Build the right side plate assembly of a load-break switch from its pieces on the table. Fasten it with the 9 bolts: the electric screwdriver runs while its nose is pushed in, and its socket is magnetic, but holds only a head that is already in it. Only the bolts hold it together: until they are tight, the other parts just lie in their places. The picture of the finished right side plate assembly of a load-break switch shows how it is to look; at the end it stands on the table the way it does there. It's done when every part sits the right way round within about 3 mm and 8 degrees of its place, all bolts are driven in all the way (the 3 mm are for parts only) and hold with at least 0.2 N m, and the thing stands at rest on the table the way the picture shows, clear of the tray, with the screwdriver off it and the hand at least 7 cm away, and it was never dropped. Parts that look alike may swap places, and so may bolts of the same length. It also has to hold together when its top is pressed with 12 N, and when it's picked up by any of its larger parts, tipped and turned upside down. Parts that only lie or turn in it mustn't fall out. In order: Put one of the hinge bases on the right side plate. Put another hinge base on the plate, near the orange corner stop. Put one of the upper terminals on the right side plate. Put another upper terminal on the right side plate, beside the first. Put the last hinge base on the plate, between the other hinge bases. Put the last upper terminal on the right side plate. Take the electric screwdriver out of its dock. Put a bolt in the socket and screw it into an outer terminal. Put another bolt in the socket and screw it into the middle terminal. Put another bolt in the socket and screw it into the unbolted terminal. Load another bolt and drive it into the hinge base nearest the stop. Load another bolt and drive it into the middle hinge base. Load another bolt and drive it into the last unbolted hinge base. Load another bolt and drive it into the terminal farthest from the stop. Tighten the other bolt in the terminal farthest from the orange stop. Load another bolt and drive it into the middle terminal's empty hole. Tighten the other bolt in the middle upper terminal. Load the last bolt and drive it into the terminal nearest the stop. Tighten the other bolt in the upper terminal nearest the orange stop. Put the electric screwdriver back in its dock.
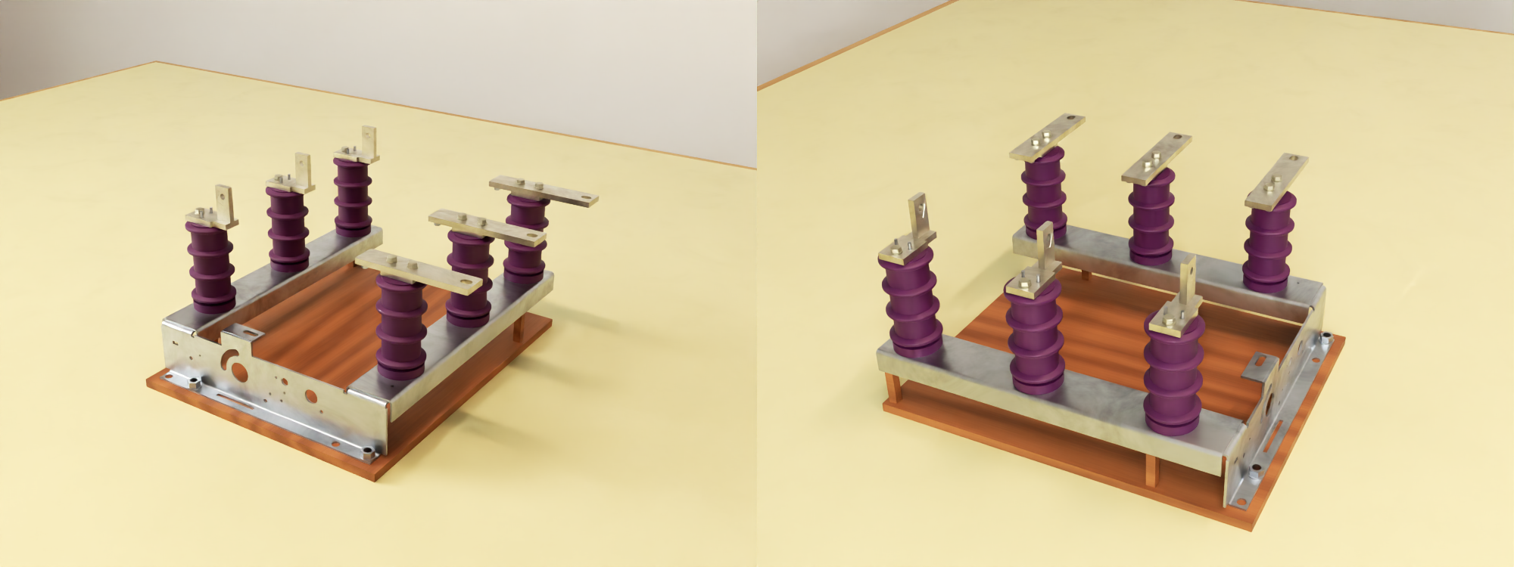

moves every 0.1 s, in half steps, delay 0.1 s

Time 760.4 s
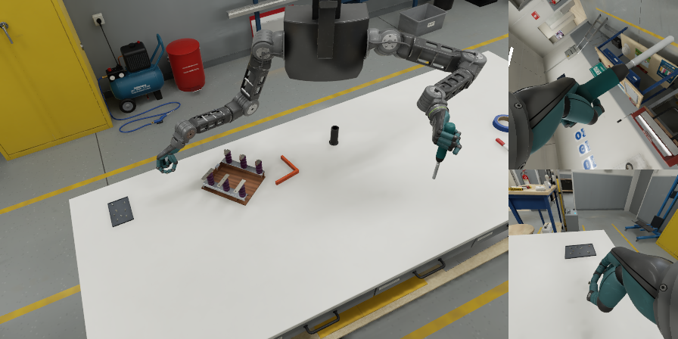C546 R374804547501587451400505508000t518540606i519552608m507544567r490542559e464775631 L641712466563506422578496562000t536438603i520465571m505466571r491469566e690715586

R530500437500488500500 B499500475
R530500439500490500500 B500499475
R530500437500490500500e494498475 Lr499491485 B501499475
R529498435500490498500 B500500475
R530500437500490500500 B500501475
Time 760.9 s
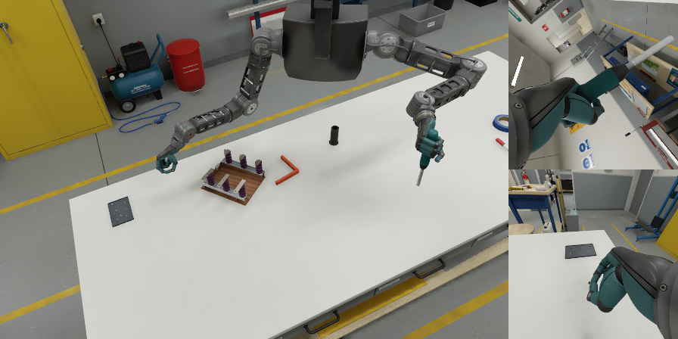C546 R374804546501587451400505508000t518540606i519552608m507544567r490542559e463775631 L624712459555506417584496555000t536438603i520465571m505466571r491469566e685715573

R532502439500490500500 Lm501489485 B500500475
R530500437500490500500 Lr499490486 B500500475
R528498438500490500500 B500500475
R530500439500490500500 B500500475
R530500437498490500500 B500500476
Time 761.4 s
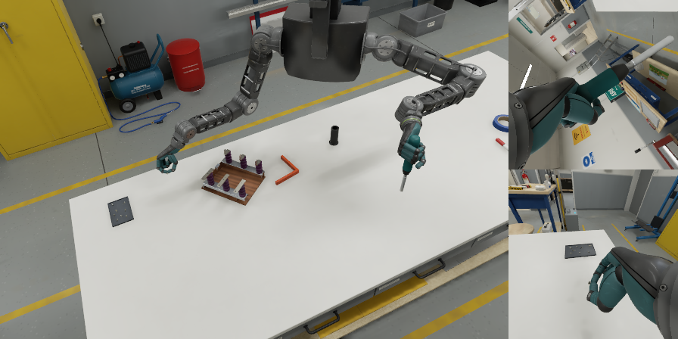C546 R374804547501588452400505508000t518540606i519552608m507544567r490542559e463775632 L608712453547506412588496546000t536438603i520465571m506466571r491469565e680715561

R528500438500490500500 B500500476
R528500439500490500500 B500500476
R529498441500490500500 Lm500489485 B500500476
R529500441500490500500 B500500476
R526500440500490500500e496494474 B500500476
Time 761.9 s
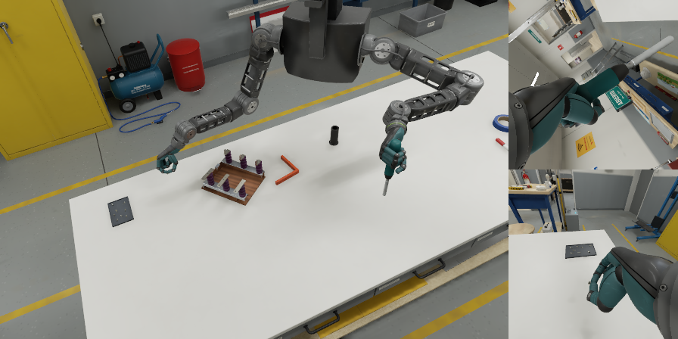C546 R375804546501588452400505507000t518540606i519552608m507544567r490542559e464774631 L592712449538506408592496538000t536438603i520465571m506466571r491469565e673715549

R525500442500492500500 B500500477
R525498444498492500500 B500500478
R528500446498490499500 B500500478
R526500446500490500500 Lm499489486 B500500478
R524500447500492500500 B500500479
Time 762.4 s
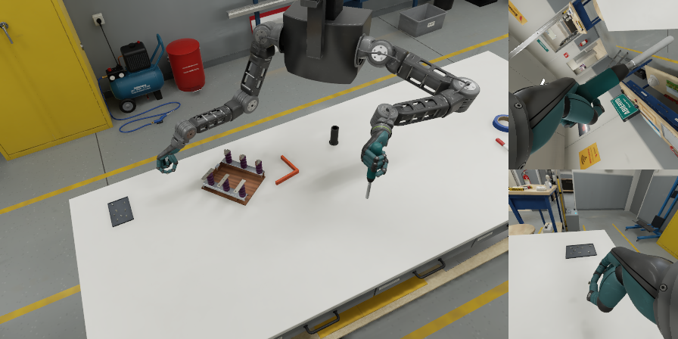C546 R375804547501587451400505507000t518540606i519552608m507544567r490542559e464773632 L576712446530506405595496530000t536438603i520465571m506466571r491470565e665715539

R524500449500492500500 Lr500490487 B500500480
R524500449500492500500 B500500480
R523500451500492500500 B500500481
R522500454500492500500 B500500481
R520500456500492500500 Lm500489485 B500500482
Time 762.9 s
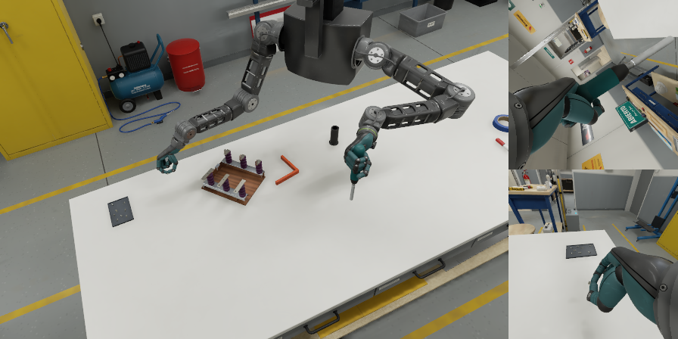C546 R375804546501587451400505507000t518540606i519552608m507544567r490542559e464771631 L562712445523506403597496523000t536438603i520465571m505466571r491469566e658715531

R520500456500494500500 B500500483
R521498458500494500500 B500499483
R521500458500494500500 B500500484
R515498461500494500500 Lr499490487 B499500485
R518500465500494500500 B500500485
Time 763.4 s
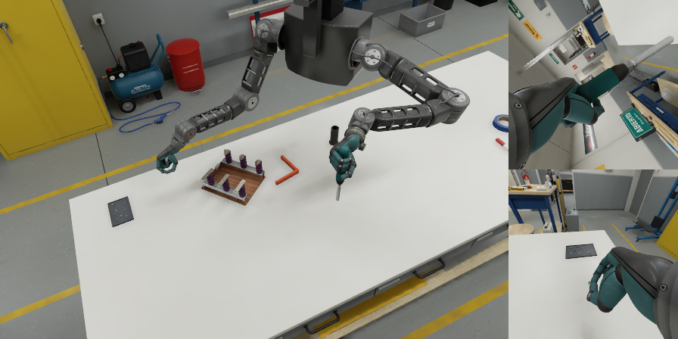C546 R374803546501587451400505507000t518540606i519552608m507544567r490542559e465769631 L550712445516506402599496516000t536438603i520465571m505466571r491469566e652715524

R516500465500494500500 B500500486
R512498466500494500500 B500500487
R515500469 Lm501489485 B500500488
R512500472500496500500e496494493 B500500489
R512500474500496500500 B500500490
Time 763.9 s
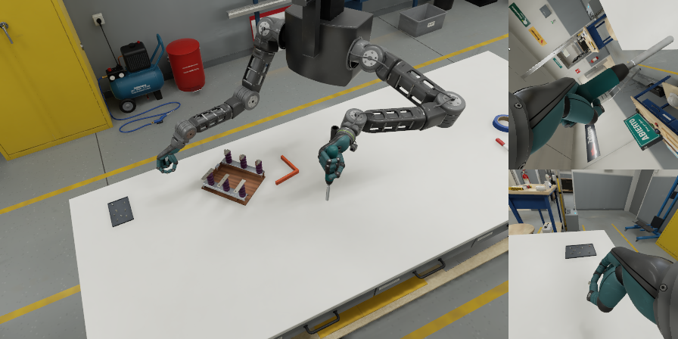C546 R375803546501587452400505508000t518540606i519552608m507544567r490542559e465767631 L541712445511506401599496511000t536438603i520465571m506466571r491469566e646715520

R511500477500496500500 B500500490
R511500477498496500500 B500500491
R509500479498496500500 B500500492
R508500482 Lm500489485 B500500493
R506500484500498500500 B500500494
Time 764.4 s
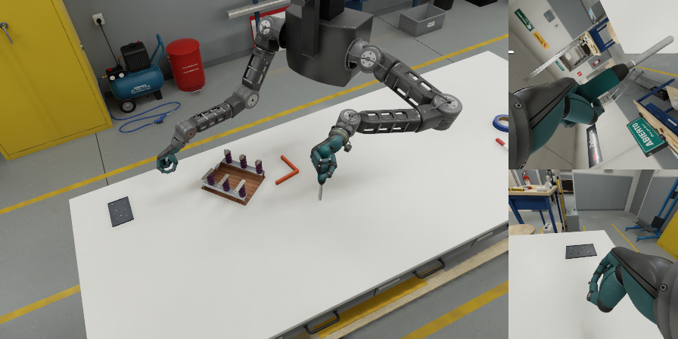C546 R375804547501587451400505507000t518540606i519552608m507544567r490542559e465766632 L535712446508506400600496508000t536438603i520465571m506466571r491469566e642715516

R505500486 B500500495
R506500490500498500500 B500500496
R504500493 B500500497
R503500495 B500500498
R501500496
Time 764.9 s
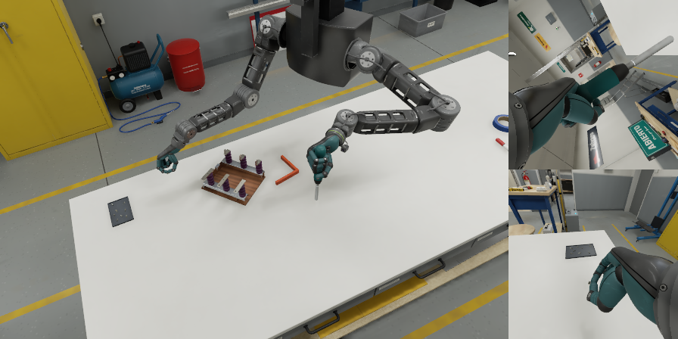C546 R375804547501587451400505508000t518540606i519552608m507544567r490542559e465765632 L532712446506506400600496506000t536438603i520465571m506466571r491469566e640715515

Lm499489485
hold
hold
hold
hold
hold
hold
Lm500489485
hold
hold
hold
hold
Lr499490486
hold
Lm501489485
hold
hold
hold
hold
hold
hold
hold
Lm500489485
hold
hold
hold
hold
hold
Lm499489485
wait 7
Lm500489486
hold
Lr500490486
hold
Lm501489485
hold
hold
hold
hold
hold
Lm500489485
hold
hold
hold
hold
hold
Lm499489485r499490487
hold
hold
Li502490487
hold
hold
hold
hold
Lm500489485
hold
hold
Lr499490486
hold
Li501490487
hold
Lm501489485
hold
hold
hold
hold
hold
Lm500489485
hold
hold
hold
hold
hold
hold
Lm499489485
hold
hold
hold
hold
hold
Lm500489485
hold
hold
hold
hold
hold
hold
Lm501489485
hold
hold
Li502490487
hold
hold
hold
Lm500489485
hold
hold
hold
Li501490487
hold
Lm499489485
hold
hold
hold
hold
hold
Lr500490487
Lm500489485
hold
hold
hold
hold
hold
hold
Lm501489485
R501500498500498500500 L498502499502500501500
R505500495498496499500e496502509 L494510493507500502500r499490486
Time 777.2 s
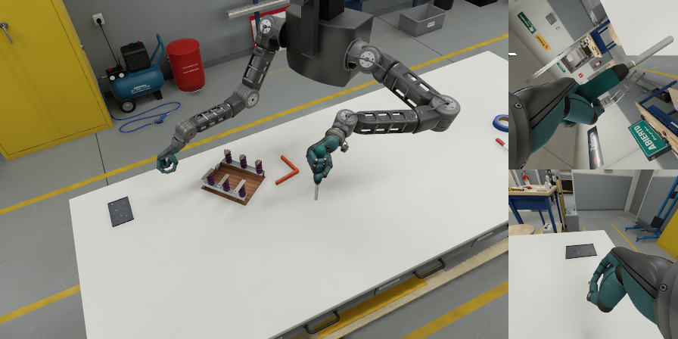C546 R375804546501587451400505508000t518540606i519552608m507544567r490542559e465765632 L532712446506506400600496506000t536438603i520465571m505466571r491469566e640715515

R512498491493490498500e490504519 L486522487512502505500
R519498485491482498500e486504528 L474534480517502510500
R526498479487476497500e480500534 L465548474522502513500
R532496471484472494500e472498538 L452560471526504514500m500489485
R537494468484468492500 L444564473529506516500
